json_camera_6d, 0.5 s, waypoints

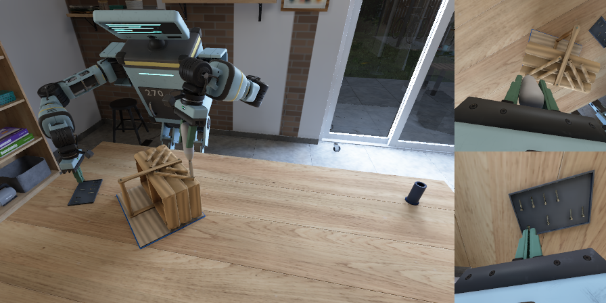R -636 119 1061, 0 84 54, 15 53 -83, 2. L -127 -32 758, -19 90 40, -61 -43 67, 33. Base. Camera 1468, 0 -84 -54
{"right": {"position": [-0.636, 0.119, 1.061], "rotation": [0.989, -0.081, 0.125, 0.149, 0.535, -0.832], "gripper": 0.002}, "left": {"position": [-0.127, -0.032, 0.758], "rotation": [-0.772, 0.113, -0.626, -0.606, -0.430, 0.669], "gripper": 0.033}, "base": [0.000, 0.000, 0.000]}

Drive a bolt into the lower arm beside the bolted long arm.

{"right": {"position": [-0.635, 0.116, 1.059], "rotation": [0.989, -0.096, 0.115, 0.149, 0.528, -0.836], "gripper": 0.004}, "left": {"position": [-0.126, -0.037, 0.755], "rotation": [-0.772, 0.114, -0.625, -0.606, -0.430, 0.670], "gripper": 0.000}, "base": [0.000, 0.000, 0.000]}
